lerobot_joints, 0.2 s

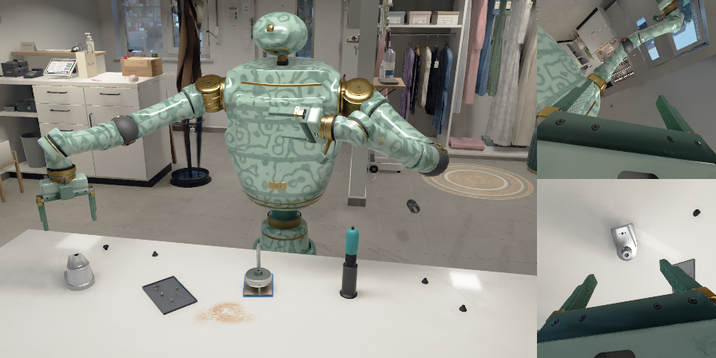R joints 67 50 -43 60 105 -123 2, 546 -496 197, 0 0 -100, -65 76 0, 110. L joints 56 47 -42 122 154 -60 99, 356 43 442, -24 -97 -2, 71 -19 68, 110. Torso joints 342. Base. Camera 1553 244 735, -92 -18 -35, -19 98 0
{"right_j1.pos": 67.0, "right_j2.pos": 50.2, "right_j3.pos": -43.4, "right_j4.pos": 59.7, "right_j5.pos": 105.1, "right_j6.pos": -123.0, "right_j7.pos": 1.6, "right_grip.pos": 100, "left_j1.pos": 55.6, "left_j2.pos": 46.8, "left_j3.pos": -41.8, "left_j4.pos": 121.6, "left_j5.pos": 154.0, "left_j6.pos": -59.8, "left_j7.pos": 99.2, "left_grip.pos": 100, "t1.pos": 341.5, "forward.pos": 0.0, "left.pos": 0.0, "turn_left.pos": 0.0}

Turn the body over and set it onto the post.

{"right_j1.pos": 67.0, "right_j2.pos": 50.2, "right_j3.pos": -43.4, "right_j4.pos": 59.6, "right_j5.pos": 105.1, "right_j6.pos": -123.0, "right_j7.pos": 1.5, "right_grip.pos": 100, "left_j1.pos": 42.8, "left_j2.pos": 51.1, "left_j3.pos": -32.4, "left_j4.pos": 122.9, "left_j5.pos": 154.4, "left_j6.pos": -55.0, "left_j7.pos": 97.1, "left_grip.pos": 100, "t1.pos": 341.3, "forward.pos": 0.0, "left.pos": -0.2, "turn_left.pos": 0.0}
